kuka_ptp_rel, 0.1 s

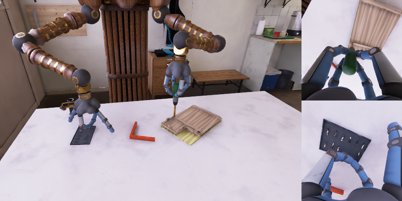R joints 55 75 -109 104 70 -76 -95, 625 -267 30, 0 0 -100, -86 51 0, 0, tips 0 -7 162, 132 0 168, 0 7 162, -133 0 168. L joints 52 69 -86 114 73 -102 -29, 613 211 187, 0 -1 -100, -3 100 -1, 28, tips 0 25 177, 29 5 179, 10 -23 177, -19 -4 175. Torso joints 335. Base. Camera 1468 -108 629, -86 18 -48, 19 98 1

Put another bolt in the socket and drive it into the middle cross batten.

R: PTP_REL {A1 0.05, A2 0.03, A3 0.01, A4 0.07, A5 0.02, A6 -0.02, A7 0.00}
L: GRIP(13.4)
L: SET_index({index_x -0.8, index_y -1.2, index_z -0.9})
L: SET_middle({middle_x -1.8, middle_y 0.1, middle_z -0.3})
L: SET_ring({ring_x -0.2, ring_y 1.1, ring_z 0.3})
